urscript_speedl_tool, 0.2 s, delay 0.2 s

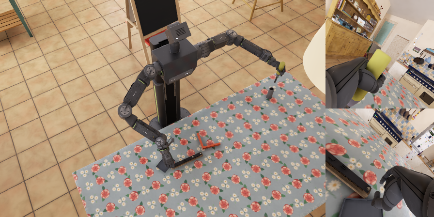R -55 1697 812, 2 100 -5, 40 -5 -91, 12, tips 14 22 90, 14 57 92, 5 36 62, -9 34 55, -18 33 50. L 762 1492 1399, -4 23 -97, -99 9 6, 0, tips 15 -40 99, 18 -43 106, 4 -33 100, -10 -38 103, -23 -42 91. Base. Camera 2513, -5 80 60, 100 6 0

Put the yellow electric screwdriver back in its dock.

speedl(in_tool([0.000, 0.000, 0.000, 0.00, 0.00, 0.00]), a=5) # right
rq_move(217) # right
set_thumb([0.000, 0.000, 0.000]) # right
set_index([0.000, 0.000, 0.000]) # right
set_middle([0.000, 0.000, 0.000]) # right
set_ring([0.000, 0.000, 0.000]) # right
set_little([0.000, 0.000, 0.000]) # right
speedl(in_tool([0.015, 0.056, 0.104, 0.02, 0.10, 0.05]), a=5) # left
rq_move(255) # left
set_thumb([0.000, 0.000, 0.000]) # left
set_index([0.000, 0.000, 0.000]) # left
set_middle([0.000, 0.000, 0.000]) # left
set_ring([0.000, 0.000, 0.000]) # left
set_little([0.000, 0.000, 0.000]) # left
set_base([0.000, 0.000, 0.00])
